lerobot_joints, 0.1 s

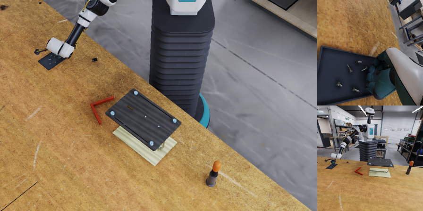R joints -19 53 48 46 -80 131, -7 -701 0, -5 12 -99, -96 -28 1, 0, tips 17 39 106, 19 52 108, 7 44 68, -10 41 61, -22 40 55. Torso joints 436. Base. Camera 1559 -275 1703, -58 7 -81, 5 100 5
{"j1.pos": -19.1, "j2.pos": 53.0, "j3.pos": 48.2, "j4.pos": 45.9, "j5.pos": -80.4, "j6.pos": 131.0, "grip.pos": 0, "thumb_x.pos": 17.5, "thumb_y.pos": 39.1, "thumb_z.pos": 106.2, "index_x.pos": 19.0, "index_y.pos": 52.3, "index_z.pos": 107.9, "middle_x.pos": 6.7, "middle_y.pos": 43.6, "middle_z.pos": 68.1, "ring_x.pos": -9.7, "ring_y.pos": 41.1, "ring_z.pos": 60.9, "little_x.pos": -21.6, "little_y.pos": 40.2, "little_z.pos": 55.2, "t1.pos": 435.5, "forward.pos": 0.0, "left.pos": 0.0, "turn_left.pos": 0.0}

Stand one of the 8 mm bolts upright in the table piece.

{"j1.pos": -19.9, "j2.pos": 55.1, "j3.pos": 51.4, "j4.pos": 45.0, "j5.pos": -79.3, "j6.pos": 132.3, "grip.pos": 0, "thumb_x.pos": 17.6, "thumb_y.pos": 40.6, "thumb_z.pos": 104.7, "index_x.pos": 19.1, "index_y.pos": 50.6, "index_z.pos": 107.1, "middle_x.pos": 6.6, "middle_y.pos": 43.5, "middle_z.pos": 68.9, "ring_x.pos": -9.7, "ring_y.pos": 40.4, "ring_z.pos": 61.5, "little_x.pos": -21.4, "little_y.pos": 40.2, "little_z.pos": 55.2, "t1.pos": 435.5, "forward.pos": 0.0, "left.pos": -0.1, "turn_left.pos": 0.0}
